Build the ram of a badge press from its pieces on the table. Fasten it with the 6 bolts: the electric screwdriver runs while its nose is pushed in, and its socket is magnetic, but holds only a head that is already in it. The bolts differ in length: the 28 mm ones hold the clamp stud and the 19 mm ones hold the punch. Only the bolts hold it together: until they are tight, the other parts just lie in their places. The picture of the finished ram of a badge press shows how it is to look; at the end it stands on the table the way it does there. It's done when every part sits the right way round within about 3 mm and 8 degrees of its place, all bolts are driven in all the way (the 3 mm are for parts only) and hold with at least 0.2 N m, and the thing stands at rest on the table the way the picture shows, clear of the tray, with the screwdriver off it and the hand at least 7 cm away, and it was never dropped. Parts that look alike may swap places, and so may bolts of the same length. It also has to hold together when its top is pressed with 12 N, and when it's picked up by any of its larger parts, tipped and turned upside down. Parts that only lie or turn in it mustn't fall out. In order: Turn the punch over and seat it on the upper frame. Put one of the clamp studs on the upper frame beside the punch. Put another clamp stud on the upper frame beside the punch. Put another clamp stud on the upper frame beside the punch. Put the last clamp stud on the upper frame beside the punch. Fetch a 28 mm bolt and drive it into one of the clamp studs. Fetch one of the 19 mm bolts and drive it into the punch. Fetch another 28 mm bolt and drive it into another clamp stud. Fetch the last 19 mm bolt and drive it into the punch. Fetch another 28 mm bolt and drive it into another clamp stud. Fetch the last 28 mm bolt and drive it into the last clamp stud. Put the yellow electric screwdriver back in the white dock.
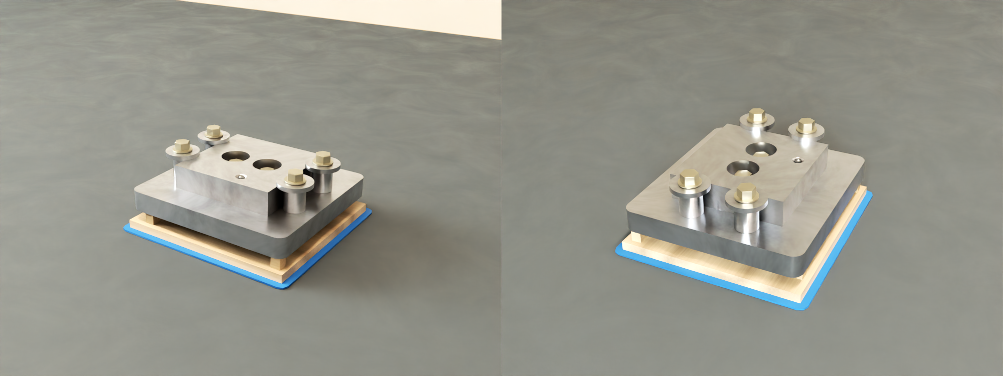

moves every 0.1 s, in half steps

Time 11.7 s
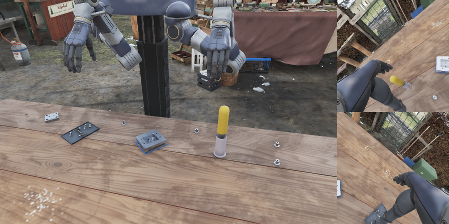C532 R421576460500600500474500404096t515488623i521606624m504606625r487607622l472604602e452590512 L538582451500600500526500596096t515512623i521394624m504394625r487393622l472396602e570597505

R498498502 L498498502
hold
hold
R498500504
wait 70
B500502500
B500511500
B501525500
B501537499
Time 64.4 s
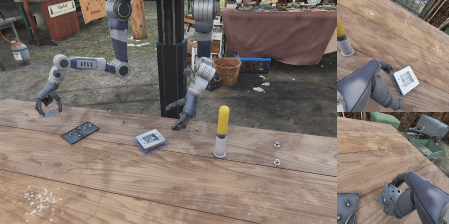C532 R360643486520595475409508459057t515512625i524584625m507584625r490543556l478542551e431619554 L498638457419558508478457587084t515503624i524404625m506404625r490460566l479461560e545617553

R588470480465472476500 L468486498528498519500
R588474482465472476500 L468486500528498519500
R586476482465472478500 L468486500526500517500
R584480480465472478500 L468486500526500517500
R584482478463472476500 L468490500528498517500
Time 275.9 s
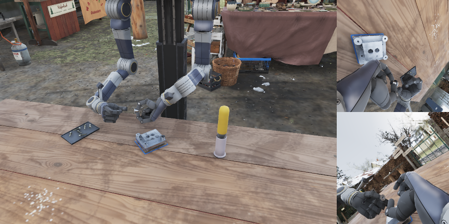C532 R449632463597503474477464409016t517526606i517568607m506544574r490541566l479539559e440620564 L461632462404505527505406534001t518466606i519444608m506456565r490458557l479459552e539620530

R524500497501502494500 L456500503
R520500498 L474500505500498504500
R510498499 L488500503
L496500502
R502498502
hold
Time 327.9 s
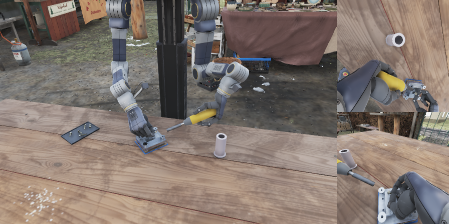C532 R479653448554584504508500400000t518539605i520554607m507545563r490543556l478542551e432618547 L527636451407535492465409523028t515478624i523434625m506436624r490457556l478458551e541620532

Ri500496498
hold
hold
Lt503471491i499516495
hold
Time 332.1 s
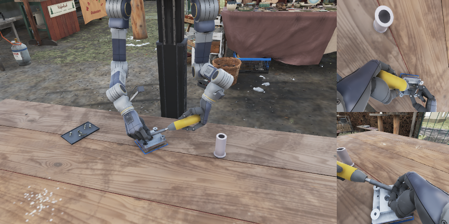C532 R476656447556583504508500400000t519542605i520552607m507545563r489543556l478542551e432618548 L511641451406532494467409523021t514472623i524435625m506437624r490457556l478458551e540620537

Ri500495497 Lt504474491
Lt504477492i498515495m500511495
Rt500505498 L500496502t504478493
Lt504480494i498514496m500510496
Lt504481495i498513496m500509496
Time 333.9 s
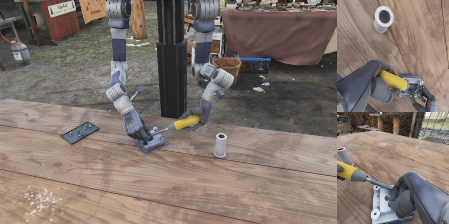C532 R476656447556583504508500400000t518543605i519552607m507545563r489543556l478542551e432618548 L511641451406532494467409523021t516472624i523434626m505438624r490457556l478458551e540620537

Lt502481494i498516495m500509496
Lt502482494i498515495
Lt501483495m500508496
Lt501484495
Li498514495
hold
Lt502482494i498515495
Lt502480494i498516495m500509496
Lt502478493m500510495
Li498517494
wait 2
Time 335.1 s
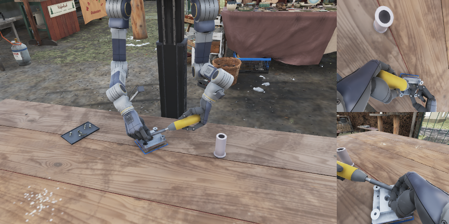C532 R476656447556583504508500400000t518543605i519552607m507545563r489543556l478542551e432618548 L511641451406532494467409523021t516472624i524435625m505438624r490457556l478458551e540620537

Lt502479493
hold
Li497516495
hold
Lt502480494
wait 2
Lm501509496
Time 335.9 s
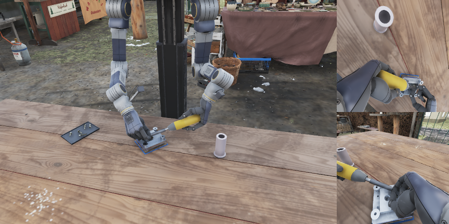C532 R476656447556583504508500400000t518543605i519552607m507545563r489543556l478542551e432618548 L511641451406532494467409523021t516472624i523435625m505438624r490457556l478458551e540620537

Lt502481494i498516495
hold
Lt501482495i498515495
hold
hold
hold
Lm500508496
hold
Lm500509496
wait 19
Lt501483495
hold
hold
Lt501482495i498516495
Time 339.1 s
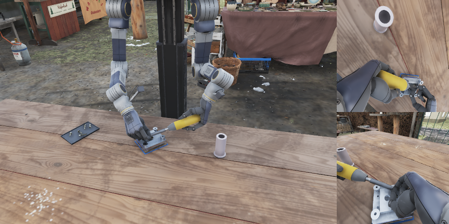C532 R476656447556583504508500400000t518543605i519552607m507545563r489543556l478542551e432618548 L511641451406532494467409523021t516473624i523435625m506438624r490457556l478458551e540620537

Lm500509495
hold
hold
hold
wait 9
L504496504
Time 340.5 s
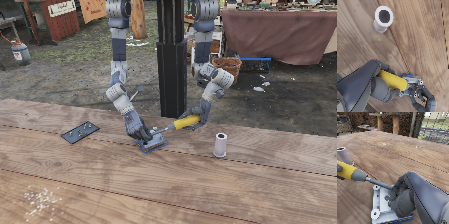C532 R476656447556583504508500400000t518543605i519552607m507545563r489543556l478542551e432618548 L511641451406532494467409523021t515473624i523435625m506438624r490457556l478458551e540620537

L510494503
L520488502498502498500t502482495
L526480499497506494500
L531468492494512487500
L535454486489518477500
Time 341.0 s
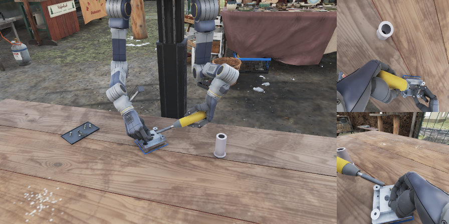C532 R476656447556583504508500400000t518543605i519552607m507545563r489543556l478542551e432618548 L518636450408539498462412528021t515473624i523435625m506438624r490457556l478458551e541620533

L536442478484526470500
L535436474482532464500
L533436472481534460500
L531438472479534458500
L529440472479534458500
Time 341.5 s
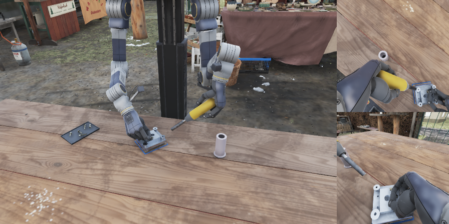C532 R476656447556583504508500400000t518543605i519552607m507545563r489543556l478542551e432618548 L528621443430571513447437556021t515473624i523435625m506438624r490457556l478458551e547617514

L531444470479534460500e531476438
L531448470481534460500e548472446
L531450472481534458500e555470453
L531452472479534458500m500509496
L529454472479534460500
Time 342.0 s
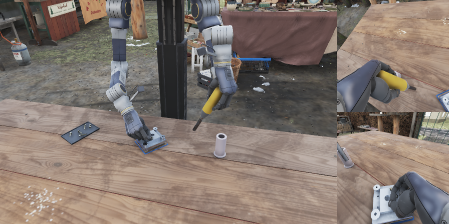C532 R476656447556583504508500400000t518543605i519552607m507545563r489543556l478542551e432618548 L538609435469594515451470582021t515473624i523436625m506438624r490457556l478458551e558610500

L529460474479534460500
L530464478481534460500t503481495
L526472479482530464500m500508496
L520478482484526470500t503481495e524492501
L513488488489520477500t502482495i498514495
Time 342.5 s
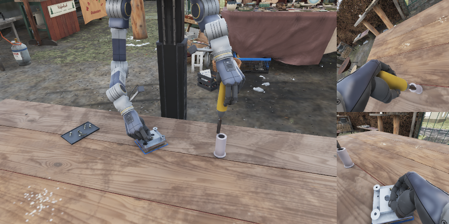C532 R476656447556583504508500400000t518543605i519552607m507545563r489543556l478542551e432618548 L547602428505600503471498596021t516474624i523436625m506439624r490457556l478458551e565606497

L509494495492512487500m500507497
L504498500495506495500t502483495i498513495
L500500502m500506497
L498500502
Lt501481495m500506497
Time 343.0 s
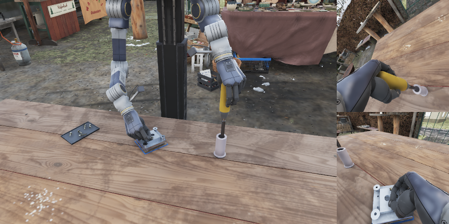C532 R476656447556583504508500400000t518543605i519552607m507545563r489543556l478542551e432618548 L548603427509600501475502597022t516474624i522436625m506439624r490457556l478458551e566607499

Lt501479494i499514495m500507496
hold
hold
hold
hold
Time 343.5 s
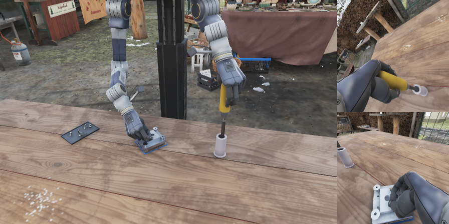C532 R476656447556583504508500400000t518543605i519552607m507545563r489543556l478542551e432618548 L548603427509600501475502597021t515474624i524436625m506439624r490457556l478458551e566607499

hold
Lt503480494
hold
hold
Li497514495
hold
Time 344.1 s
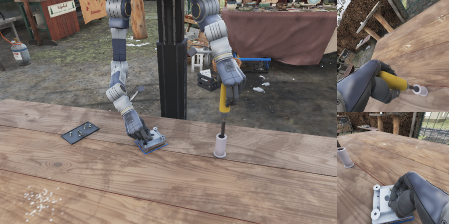C532 R476656447556583504508500400000t518543605i519552607m507545563r489543556l478542551e432618548 L548603427509600501475502597021t516474624i523436625m506439624r490457556l478458551e566607499

hold
Lt502479494
Li499515495
Lt502478493m500508496
hold
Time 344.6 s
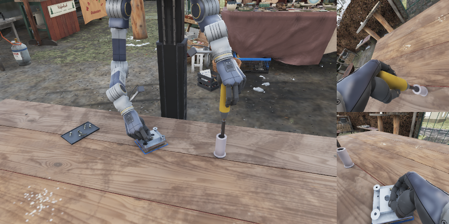C532 R476656447556583504508500400000t518543605i519552607m507545563r489543556l478542551e432618548 L548603427509600501475502597021t516474624i523436625m506439624r490457556l478458551e566607499

Lt502479494
hold
hold
Lt502480494m500507497
Lt502481495i497514495
hold
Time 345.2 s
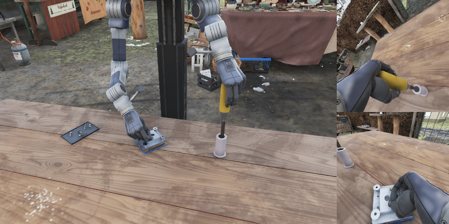C532 R476656447556583504508500400000t518543605i519552607m507545563r489543556l478542551e432618548 L548603427509600501475502597022t516474624i523436625m507439624r490457556l478458551e566607499

Lt502482495m499506497
Li498513495
hold
L500498502m500506497
L502504502502500502500t502480494i499514495m500507497
